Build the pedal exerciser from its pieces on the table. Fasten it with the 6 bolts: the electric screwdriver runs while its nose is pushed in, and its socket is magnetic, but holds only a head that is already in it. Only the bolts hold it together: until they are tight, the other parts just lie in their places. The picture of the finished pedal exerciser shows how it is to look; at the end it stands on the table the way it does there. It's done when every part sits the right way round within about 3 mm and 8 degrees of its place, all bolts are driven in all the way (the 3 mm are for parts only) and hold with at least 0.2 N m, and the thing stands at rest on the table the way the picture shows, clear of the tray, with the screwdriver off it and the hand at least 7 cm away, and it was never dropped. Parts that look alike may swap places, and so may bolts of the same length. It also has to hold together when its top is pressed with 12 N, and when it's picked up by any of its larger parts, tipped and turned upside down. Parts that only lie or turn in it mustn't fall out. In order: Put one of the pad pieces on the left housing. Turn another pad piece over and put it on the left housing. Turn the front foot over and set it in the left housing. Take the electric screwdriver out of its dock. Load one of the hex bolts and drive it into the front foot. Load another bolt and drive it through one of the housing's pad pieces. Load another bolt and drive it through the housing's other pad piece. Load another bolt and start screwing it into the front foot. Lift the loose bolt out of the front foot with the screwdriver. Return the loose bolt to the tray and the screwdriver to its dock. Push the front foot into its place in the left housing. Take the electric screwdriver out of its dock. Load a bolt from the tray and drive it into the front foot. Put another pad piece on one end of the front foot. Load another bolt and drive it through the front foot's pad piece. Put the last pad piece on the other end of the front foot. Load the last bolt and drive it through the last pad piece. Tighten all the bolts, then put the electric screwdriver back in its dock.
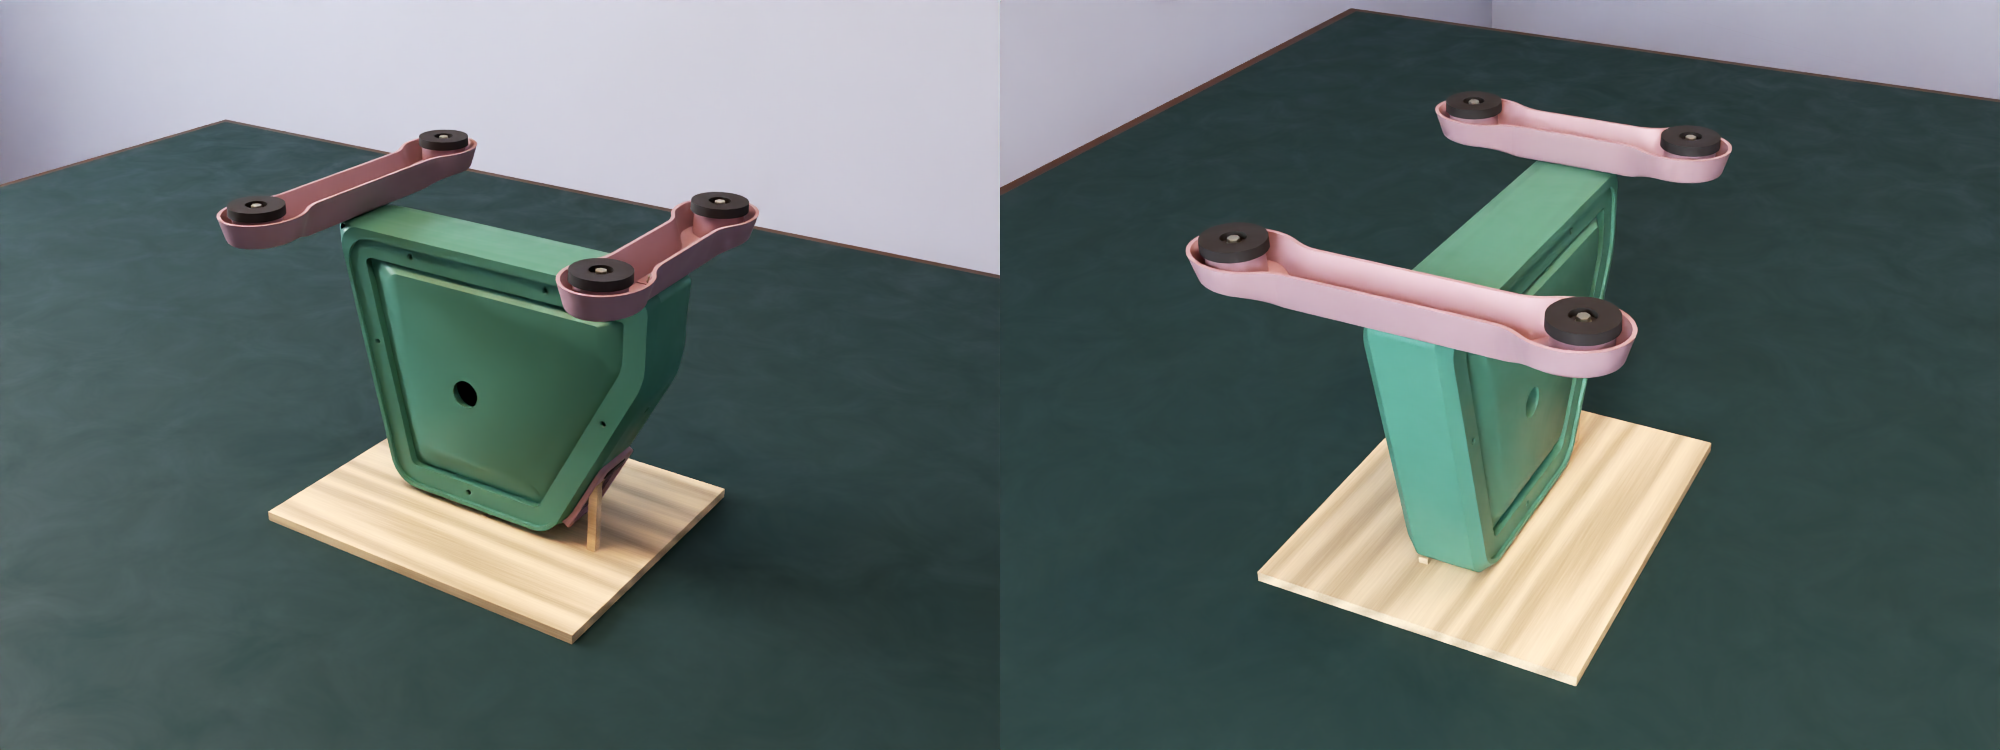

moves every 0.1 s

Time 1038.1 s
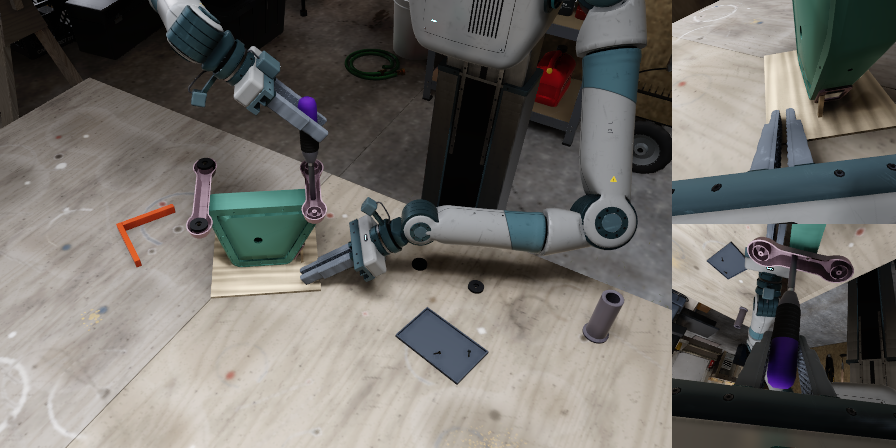C544 R496659477573568500492508599033e422624557 L485738460415553494493500600008e626698461

hold
hold
hold
hold
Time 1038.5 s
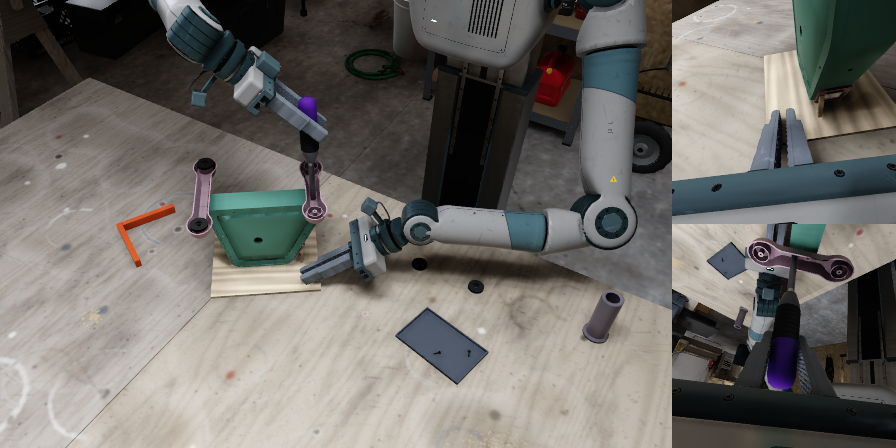C544 R496659477573568500492508599033e422624557 L485738460415553494493500600008e626698461

hold
hold
R498506499
hold
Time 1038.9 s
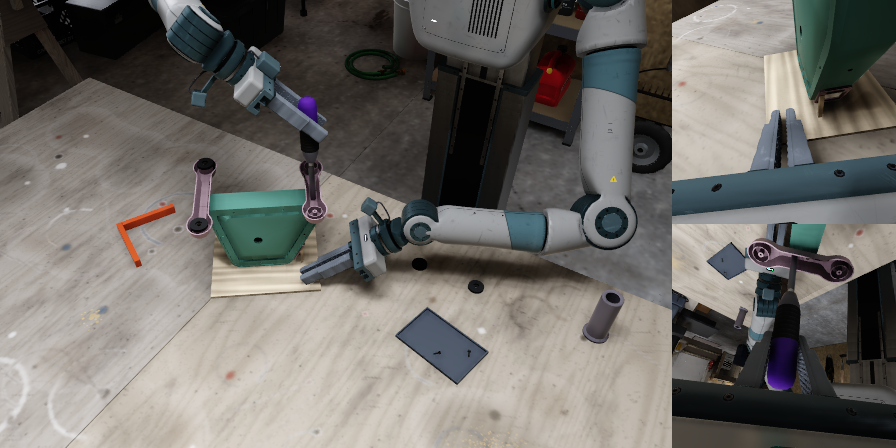C544 R496659477573568500492508599033e422624557 L485738460415553494493500600008e626698461

hold
R498507499
R498506499
hold
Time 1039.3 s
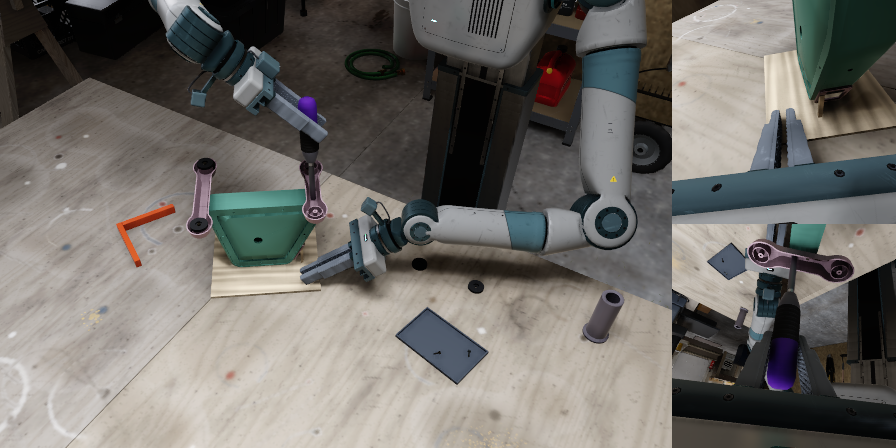C544 R496659477573568500492508599033e422624557 L485738460415553494493500600008e626698461

hold
hold
hold
hold
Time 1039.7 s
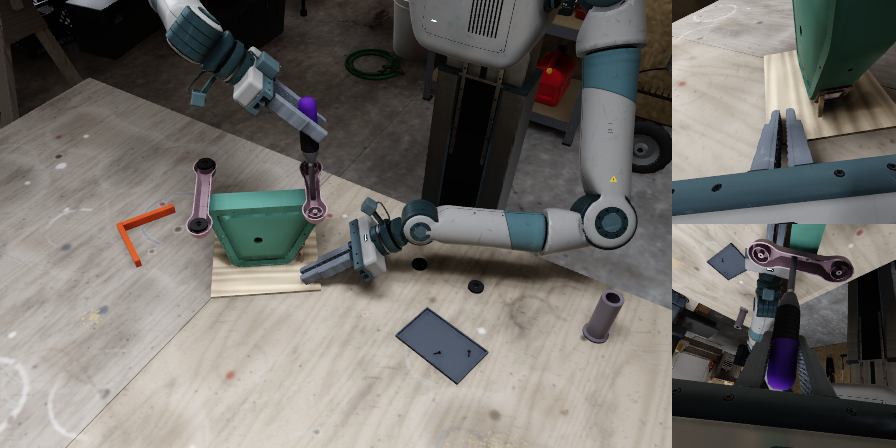C544 R496659477573568500492508599033e422624557 L485738460415553494493500600008e626698461

hold
hold
hold
hold
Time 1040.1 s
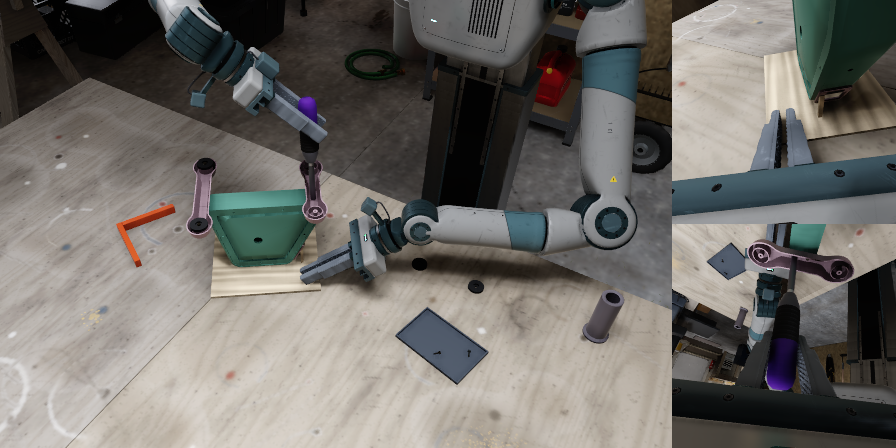C544 R496659477574568500492508599033e422624557 L485738460415553494493500600008e626698461

hold
hold
hold
hold
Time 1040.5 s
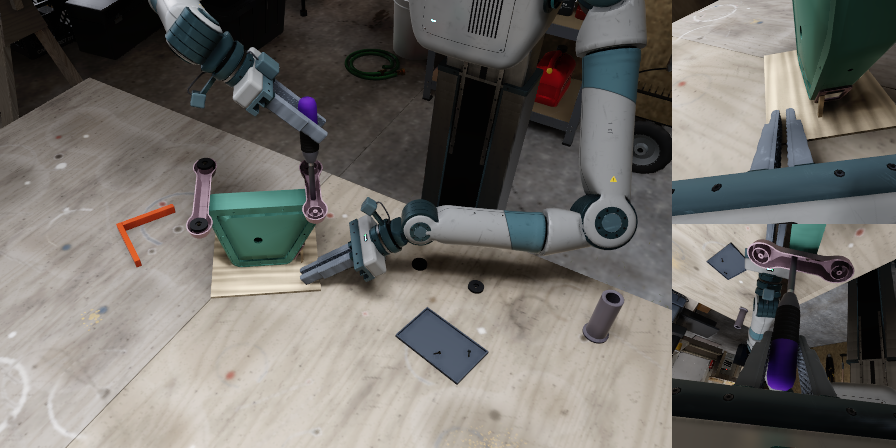C544 R496659477574568500492508599033e422624557 L485738460415553494493500600008e626698461

hold
hold
hold
hold
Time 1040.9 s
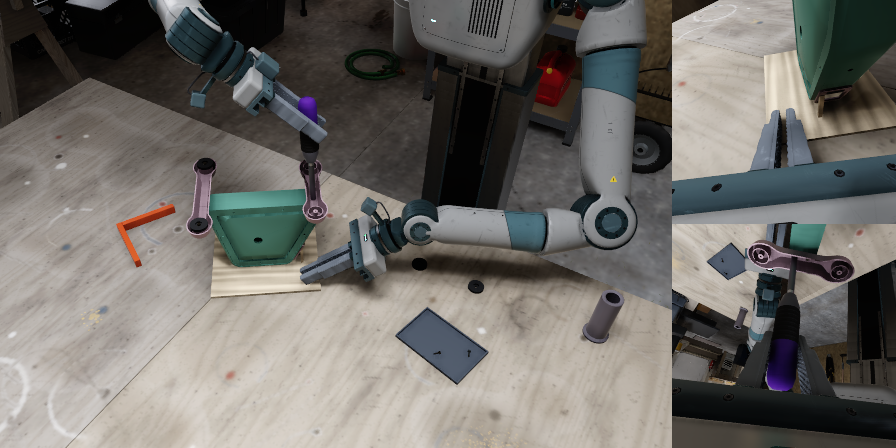C544 R496659477574568500492508599033e422624557 L485738460415553494493500600008e626698461

hold
hold
hold
hold
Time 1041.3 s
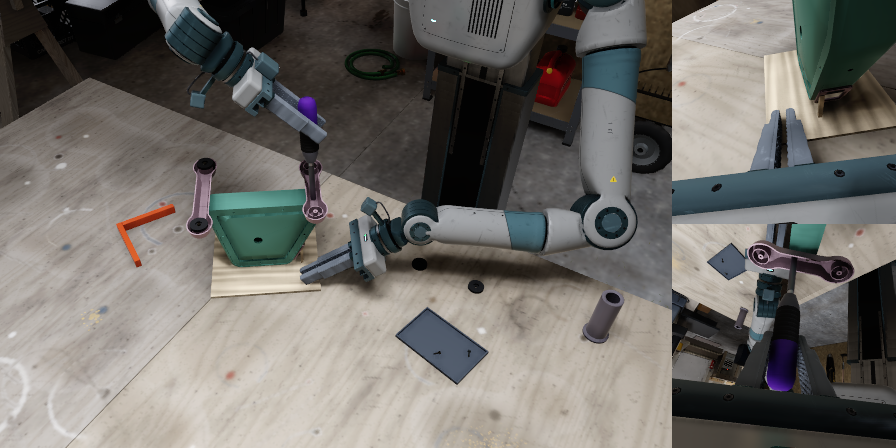C544 R496659477574568500492508599033e422624557 L485738460415553494493500600008e626698461

hold
hold
hold
hold
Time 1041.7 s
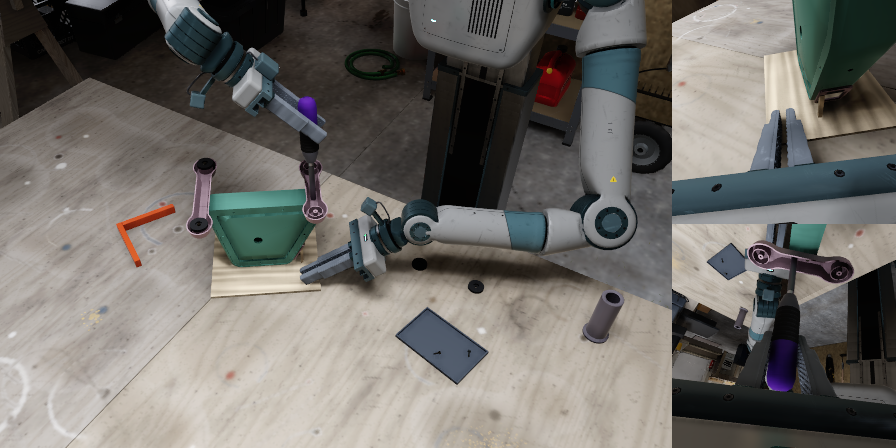C544 R496659477574568500492508599033e422624557 L485738460415553494493500600008e627698461

hold
hold
R500505500
R500504500
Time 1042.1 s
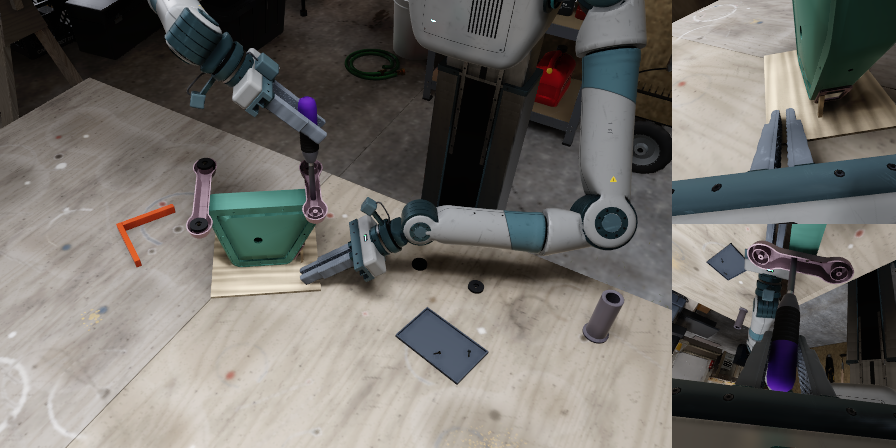C544 R496659477573568501492508599033e422624557 L485738460415553494493500600008e627698461

hold
hold
R500504500
R502504503499500501500
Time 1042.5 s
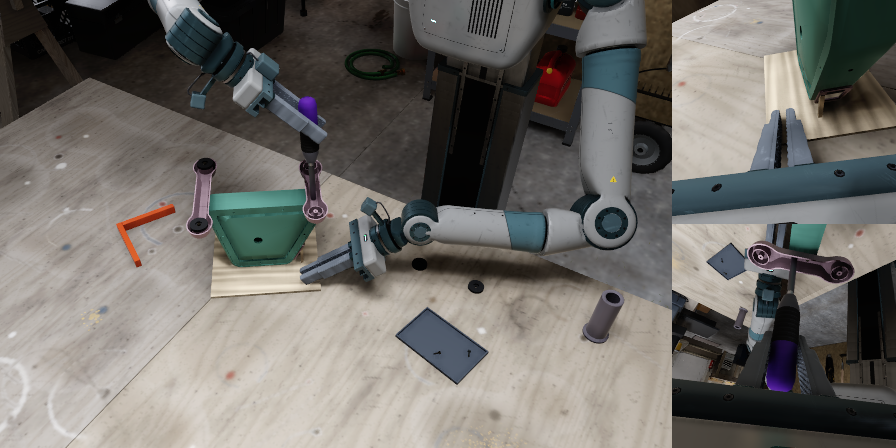C544 R496659477574568501492508599032e422624557 L485738460415553494493500600008e627698461

R504504506498500503500
R506505508497500505500
R507505509497500506500
R506505507499500505500
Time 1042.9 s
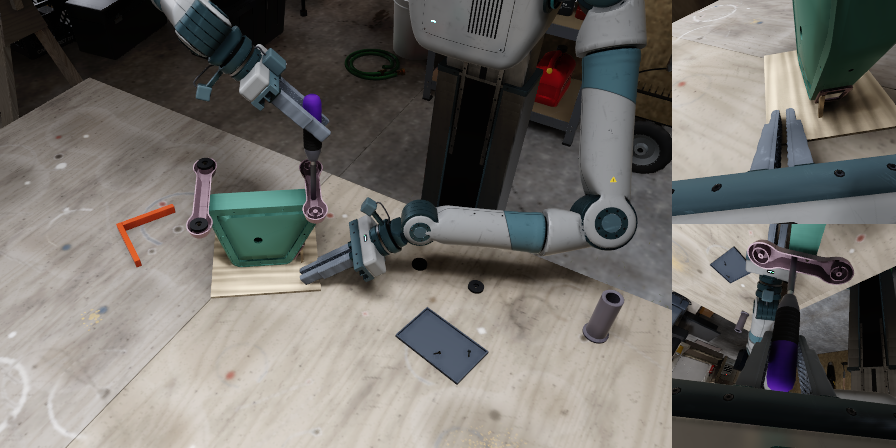C544 R497660479570571497492512599033e422623559 L485738460415553494493500600008e626698460

R504505505500499503500
R502505505
R502504505
hold
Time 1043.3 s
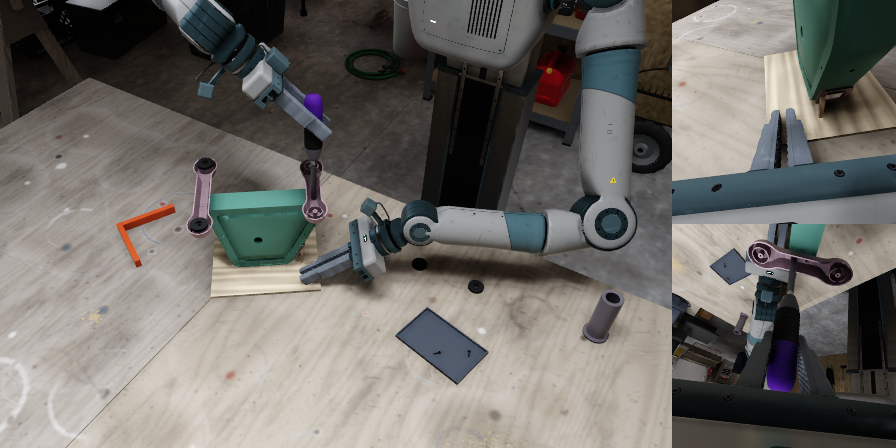C544 R498660479569572497492512599032e421622560 L485738459415553494493500600008e627698460

hold
hold
hold
hold
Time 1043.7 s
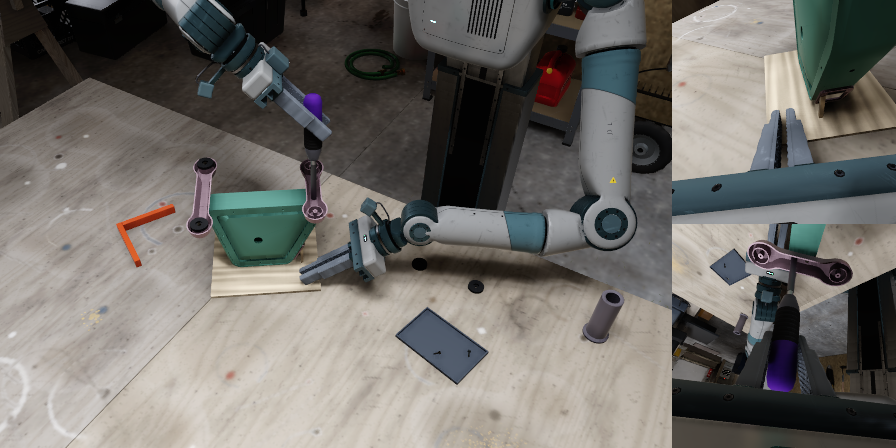C544 R498660479569573497492512599032e421622559 L485738459415553494493500600008e627698461

hold
R502504504
hold
hold
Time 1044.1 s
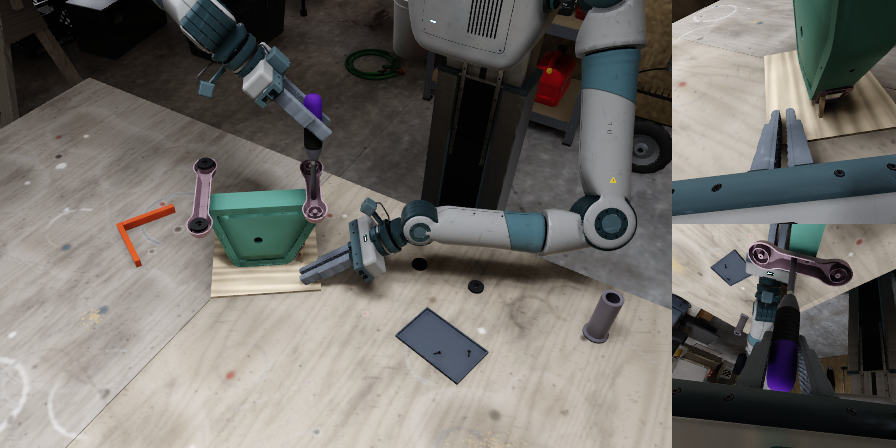C544 R498660479569573497492512599032e421622560 L485738459415553494493500600008e627698461

R502503504
hold
R501504505
R501505506500499499500
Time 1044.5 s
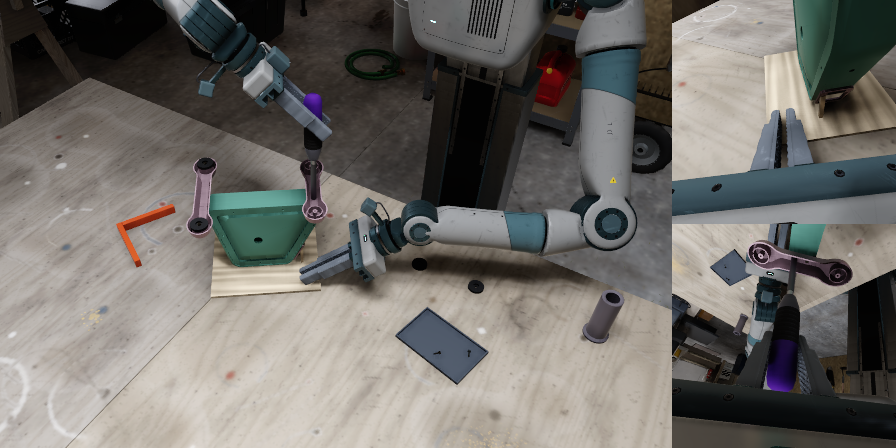C544 R498660479569573497492512599033e421622560 L485738459415553494493500600008e627698461

R500505508499499499500
R500505509499499498500
R501505510
R501505509500499499500
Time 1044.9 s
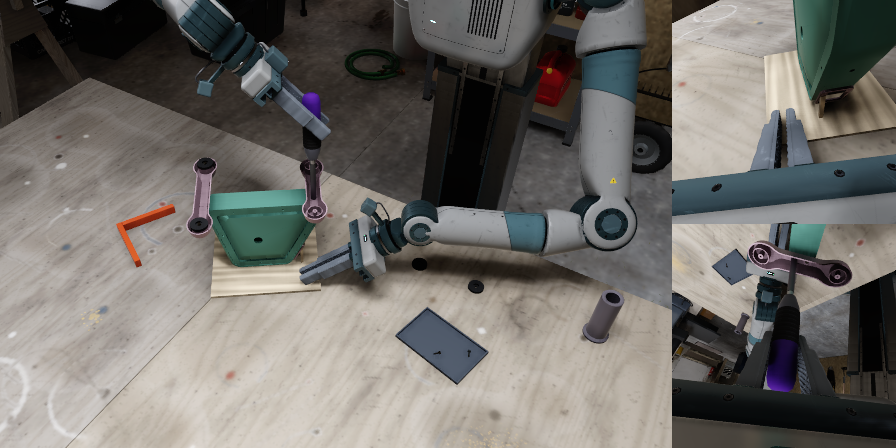C544 R497660480569572495492514599033e421623561 L485738459415553494493500600008e627698461

hold
R502505508500499499500
hold
hold
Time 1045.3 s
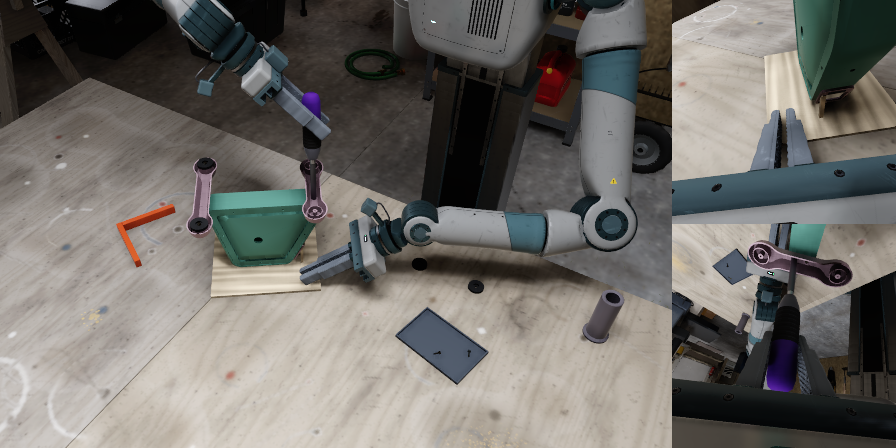C544 R497660480569572495492515599032e421623562 L485738459415553494493500600008e627698461

hold
hold
hold
hold
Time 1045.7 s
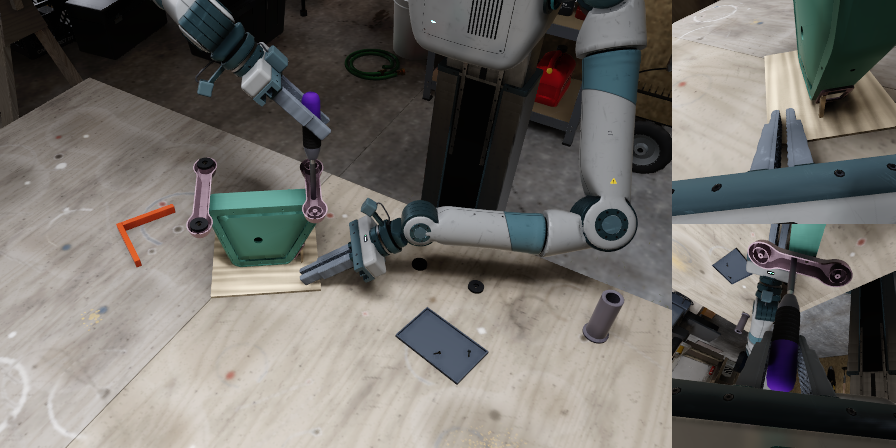C544 R497660480570572495492515599033e421623562 L485738459415553494493500600008e627698461

hold
hold
hold
R501505508500499499500
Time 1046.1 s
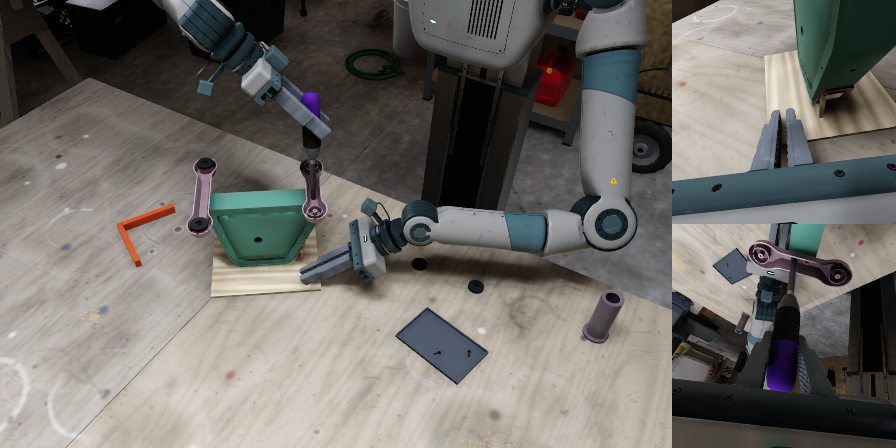C544 R497660480569572495492515599033e421623562 L485738459415553494493500600008e627698461

R500506509499499498500
hold
R500506510498499498500
hold
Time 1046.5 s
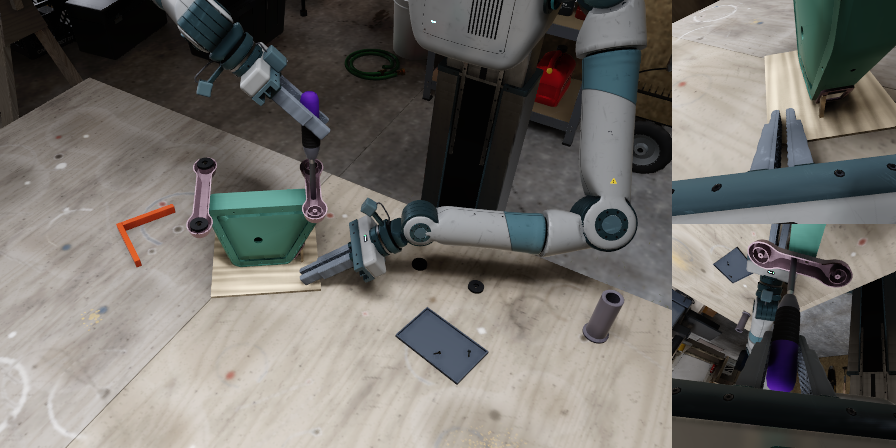C544 R497660480570571494492516598033e420623563 L485738459415553494493500600008e627698461

hold
hold
hold
hold
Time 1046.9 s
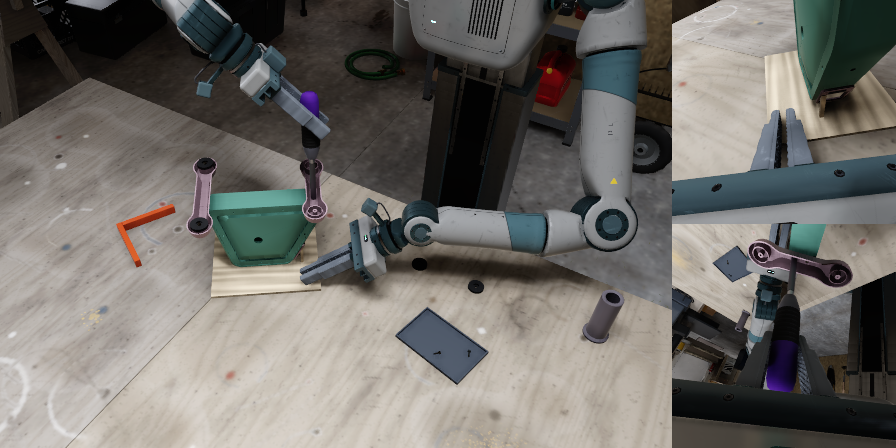C544 R497660480571571494492516598033e420624563 L485738459415552494493500600008e627698461

hold
hold
hold
hold
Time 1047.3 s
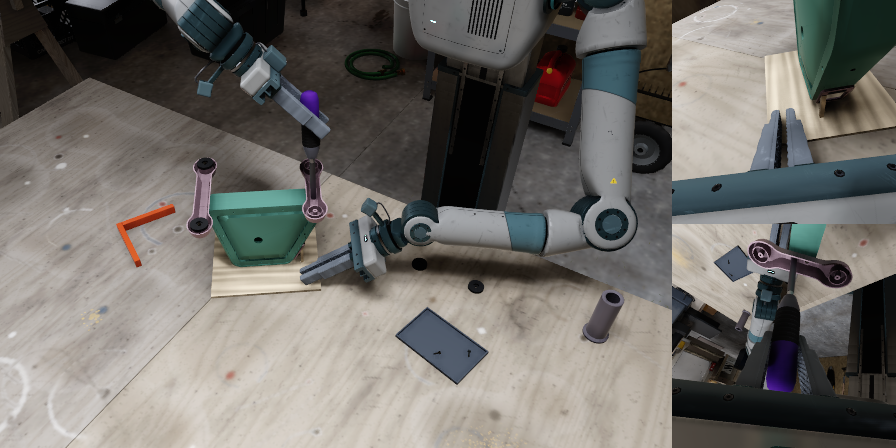C544 R497660481571571493491518598033e420624564 L485738459415553494493500600008e627698461

hold
hold
hold
hold
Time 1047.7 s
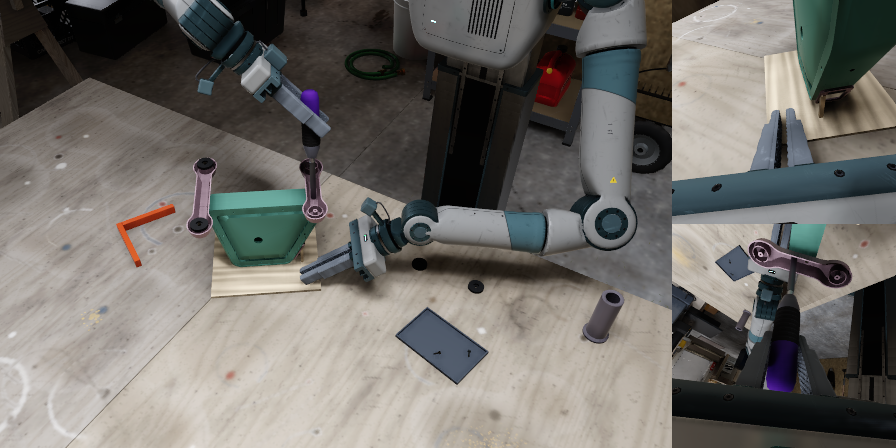C544 R497660482570571492491519598033e420624565 L485738460415553494493500600008e627698461

hold
R499505505502500499500
R499506505501500499500
R499506506500500498500
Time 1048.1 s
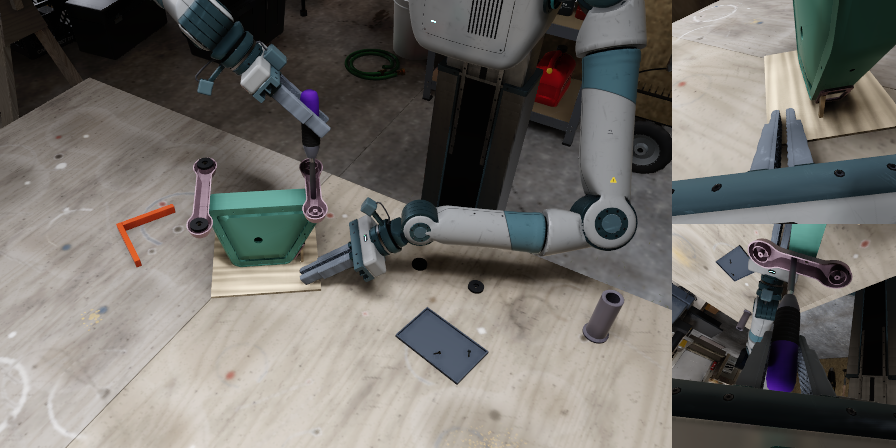C544 R497661482571570492492520598033e420624566 L485738460415553494493500600008e627698461

hold
hold
R499505505501499499500
R500506505e499500502
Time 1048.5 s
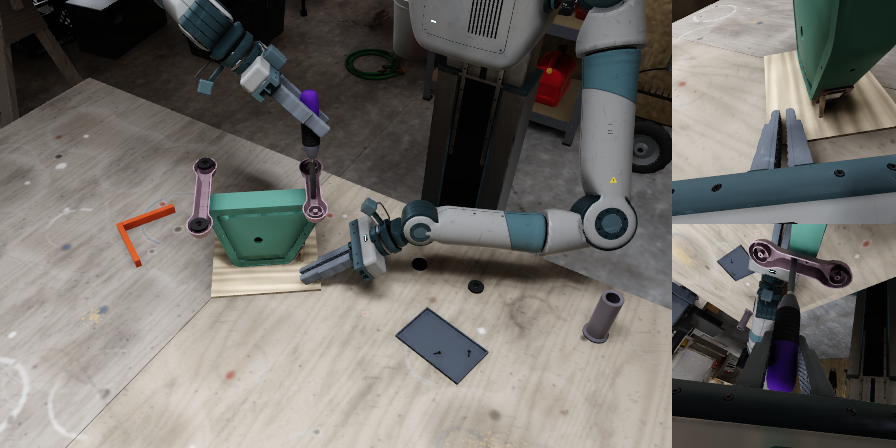C544 R497661482571570491492521598033e420625567 L485738460415553494493500600008e627698461

R499505504
hold
hold
hold
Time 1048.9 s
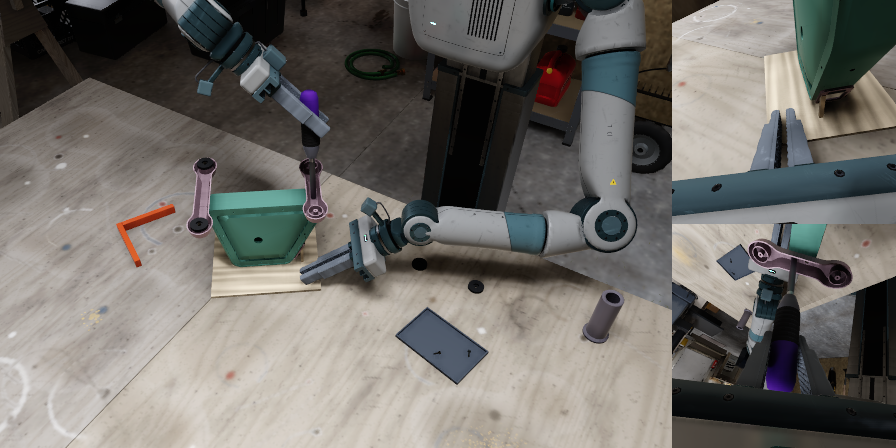C544 R497661482571570491492520598032e419624567 L485738460415553494493500600008e627698460

hold
hold
hold
hold
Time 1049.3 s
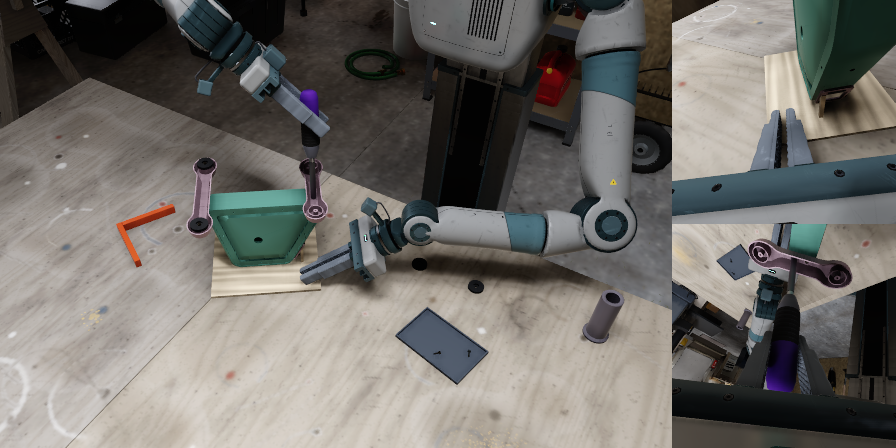C544 R497661482571570491492520598032e419624567 L485738460415553494493500600008e627698460

R500506505500499499500
R499506507
R499506508498499499500
R499506509498500499500
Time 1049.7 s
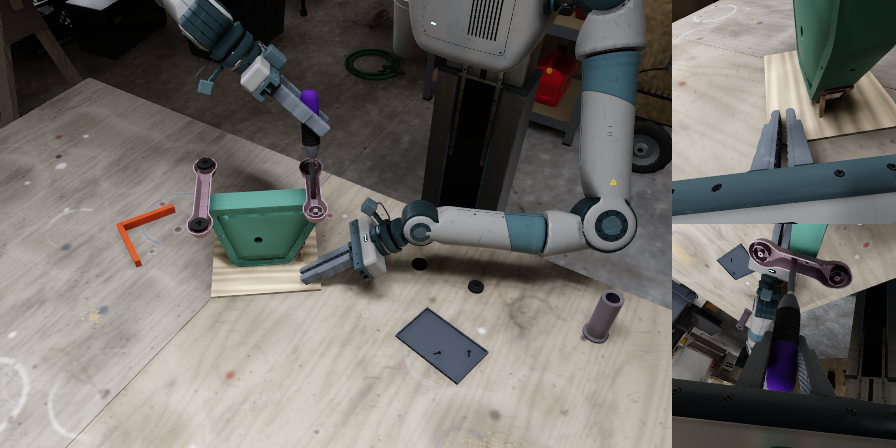C544 R497661482571570491492522597032e419624567 L485738459415553494493500600008e627698460

R499507509
hold
hold
hold
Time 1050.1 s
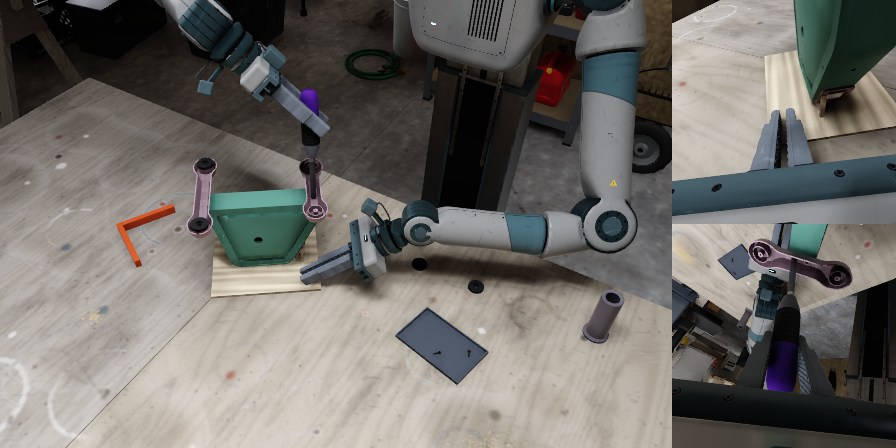C544 R497661483571569490492522597032e419625568 L485738459415553494493500600008e627698460

hold
hold
hold
hold
